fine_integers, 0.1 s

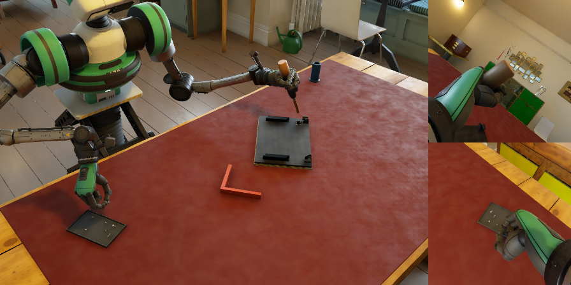R 460 -255 802, 27 33 -90, 46 -87 -18, 0, tips 17 38 106, 19 52 108, 7 43 70, -10 41 62, -21 40 56. L 553 440 1000, 76 -65 1, -59 -71 -38, 0, tips 14 -47 121, 23 -44 123, 5 -46 123, -9 -34 66, -21 -35 66. Base. Camera 1409 -653 1720, -62 54 -58, 66 75 0
46035,-25518,80229,-27576,-6327,-5058,0,1740,3841,10585,1917,5151,10755,668,4339,6959,-986,4083,6243,-2142,3965,5620,55300,43977,100028,17662,-10695,20633,0,1435,-4675,12124,2340,-4378,12344,494,-4616,12313,-878,-3386,6599,-2109,-3549,6585,0,0,0

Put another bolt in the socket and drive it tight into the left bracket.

47441,-22318,81592,-25869,-7373,-5833,0,1761,3968,10522,1915,4980,10691,664,4335,6944,-994,4104,6243,-2120,3961,5607,55618,39236,102465,16959,-11193,19522,0,1720,-6655,11134,1713,-3070,11640,495,-3543,11621,-920,-3697,6034,-2081,-3935,5855,3,-15,1
